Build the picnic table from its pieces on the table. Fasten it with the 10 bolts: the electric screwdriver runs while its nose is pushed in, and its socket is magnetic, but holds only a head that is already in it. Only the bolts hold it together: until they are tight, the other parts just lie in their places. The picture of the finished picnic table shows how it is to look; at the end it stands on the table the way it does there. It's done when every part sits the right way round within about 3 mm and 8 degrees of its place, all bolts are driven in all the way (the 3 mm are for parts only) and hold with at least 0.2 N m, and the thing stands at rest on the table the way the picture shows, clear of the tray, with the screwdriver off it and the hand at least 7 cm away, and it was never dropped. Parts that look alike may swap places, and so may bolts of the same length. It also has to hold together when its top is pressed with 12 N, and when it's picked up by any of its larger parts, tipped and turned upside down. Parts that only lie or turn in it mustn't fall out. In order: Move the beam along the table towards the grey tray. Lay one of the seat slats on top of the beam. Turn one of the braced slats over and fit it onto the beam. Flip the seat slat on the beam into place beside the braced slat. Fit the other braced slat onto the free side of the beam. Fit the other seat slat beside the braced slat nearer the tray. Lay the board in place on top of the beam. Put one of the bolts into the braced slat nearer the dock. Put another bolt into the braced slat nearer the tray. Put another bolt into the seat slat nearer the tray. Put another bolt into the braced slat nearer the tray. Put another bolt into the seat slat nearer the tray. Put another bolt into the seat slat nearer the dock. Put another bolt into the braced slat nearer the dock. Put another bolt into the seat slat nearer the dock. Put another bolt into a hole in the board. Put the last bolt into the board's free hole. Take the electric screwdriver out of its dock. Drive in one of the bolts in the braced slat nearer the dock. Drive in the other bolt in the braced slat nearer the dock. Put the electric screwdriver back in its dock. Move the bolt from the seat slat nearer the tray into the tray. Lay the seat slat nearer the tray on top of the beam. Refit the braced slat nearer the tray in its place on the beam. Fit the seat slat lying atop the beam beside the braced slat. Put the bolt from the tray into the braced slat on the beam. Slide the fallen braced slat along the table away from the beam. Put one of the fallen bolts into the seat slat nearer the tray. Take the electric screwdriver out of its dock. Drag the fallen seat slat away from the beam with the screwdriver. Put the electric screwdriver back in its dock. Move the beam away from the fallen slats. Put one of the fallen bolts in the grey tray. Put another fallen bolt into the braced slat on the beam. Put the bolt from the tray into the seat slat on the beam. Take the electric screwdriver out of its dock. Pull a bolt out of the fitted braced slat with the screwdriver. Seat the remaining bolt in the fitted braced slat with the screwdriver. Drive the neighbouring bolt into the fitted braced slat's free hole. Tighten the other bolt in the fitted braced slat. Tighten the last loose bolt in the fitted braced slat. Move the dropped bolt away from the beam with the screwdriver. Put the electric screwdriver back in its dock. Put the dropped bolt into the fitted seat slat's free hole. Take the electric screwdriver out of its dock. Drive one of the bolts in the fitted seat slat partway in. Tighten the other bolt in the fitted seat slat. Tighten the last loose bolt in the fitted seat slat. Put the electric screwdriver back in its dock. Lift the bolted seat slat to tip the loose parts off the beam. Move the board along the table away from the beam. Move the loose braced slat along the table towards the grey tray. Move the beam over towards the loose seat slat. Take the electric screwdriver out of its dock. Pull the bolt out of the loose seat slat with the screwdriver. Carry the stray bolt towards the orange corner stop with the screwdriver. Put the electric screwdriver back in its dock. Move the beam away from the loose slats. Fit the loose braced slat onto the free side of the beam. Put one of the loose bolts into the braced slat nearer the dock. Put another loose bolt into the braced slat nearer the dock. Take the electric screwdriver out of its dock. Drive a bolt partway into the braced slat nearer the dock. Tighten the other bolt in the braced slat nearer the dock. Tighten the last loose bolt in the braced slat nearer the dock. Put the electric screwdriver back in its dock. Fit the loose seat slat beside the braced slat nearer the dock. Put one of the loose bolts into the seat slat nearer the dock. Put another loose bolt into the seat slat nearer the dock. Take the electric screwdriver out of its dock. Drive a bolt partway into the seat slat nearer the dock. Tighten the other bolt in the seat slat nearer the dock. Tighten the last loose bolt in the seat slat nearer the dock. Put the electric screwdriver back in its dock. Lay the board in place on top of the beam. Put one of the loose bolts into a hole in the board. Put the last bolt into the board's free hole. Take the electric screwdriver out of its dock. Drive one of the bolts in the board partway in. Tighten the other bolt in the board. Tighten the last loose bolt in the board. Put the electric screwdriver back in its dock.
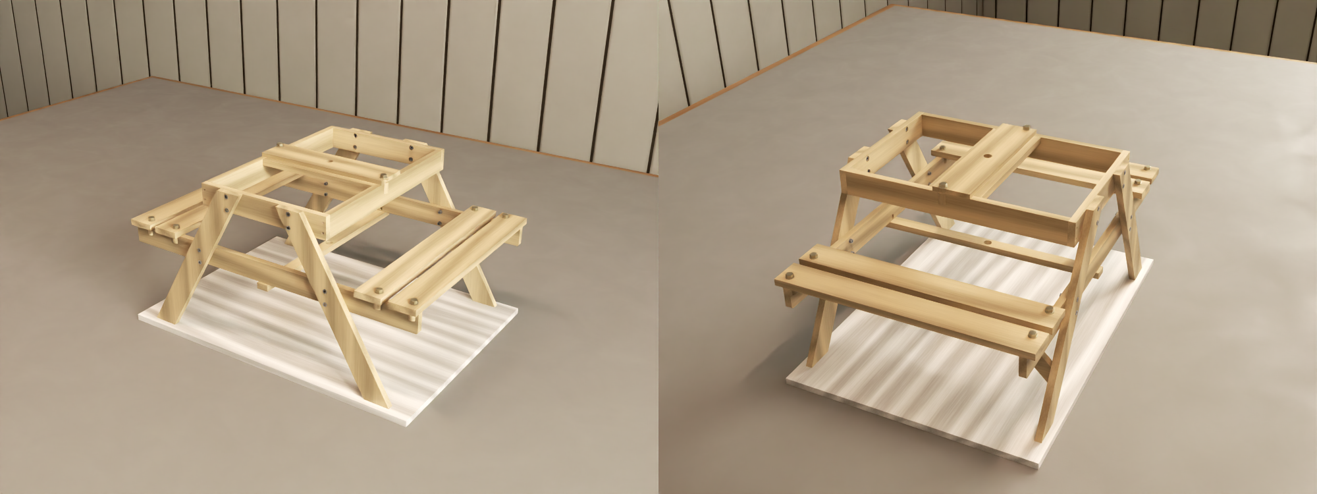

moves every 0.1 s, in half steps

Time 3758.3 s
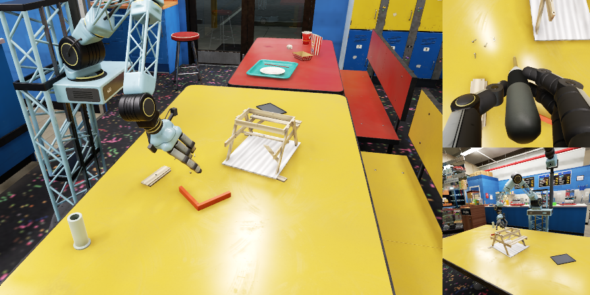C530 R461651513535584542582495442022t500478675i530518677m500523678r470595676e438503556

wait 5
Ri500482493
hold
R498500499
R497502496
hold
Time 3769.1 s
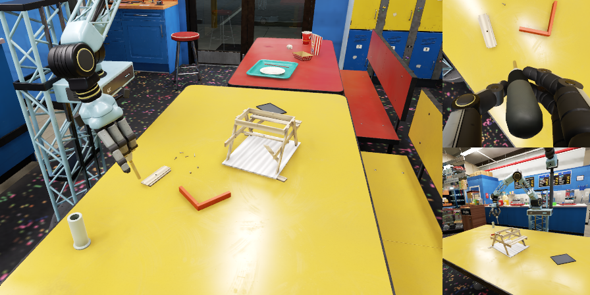C530 R423619469522597515565497424022t500479675i530519677m500524678r470595676e425492555

R442480430489512512500
R442478430487512511500
R442478430487512511500e502518476
R439478431490510510500
R439478431490512510500
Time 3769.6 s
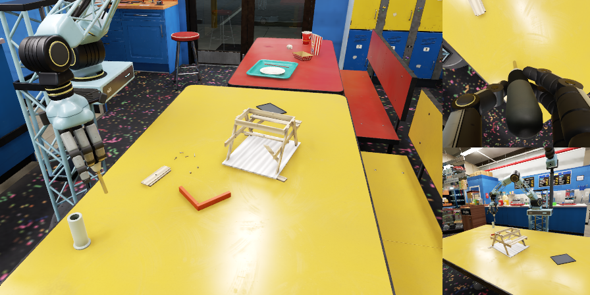C530 R407614449512599503557496418021t500479675i530519677m500524678r470595676e425497548

R442480435490512510500
R451484444490510510500e504522475
R464496458492506507500
R478506470493504505500
R486508484
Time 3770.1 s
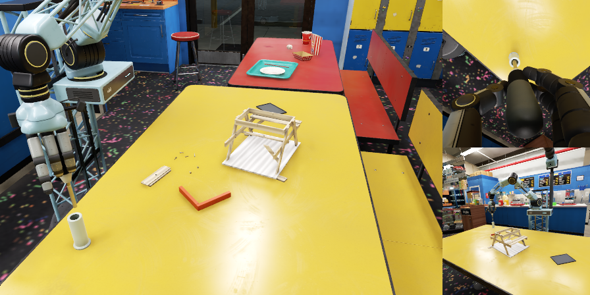C530 R393612433503600494549494413021t500479675i530519677m500524678r470595676e424502540

R497506496
R502504501
hold
hold
hold
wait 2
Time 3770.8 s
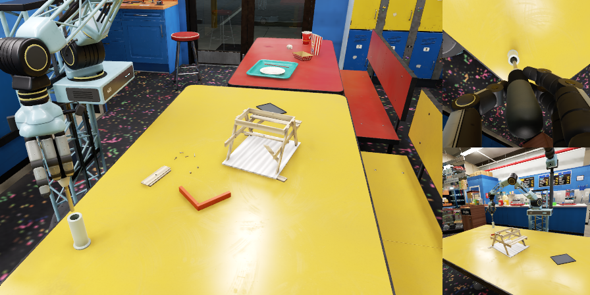C530 R393613433502600493549493413021t500479675i530519677m500524678r470595676e425502540

Ri500480492
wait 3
R499502502
R499510502
R497518501
R497530501501500498500
R497542501e507522483
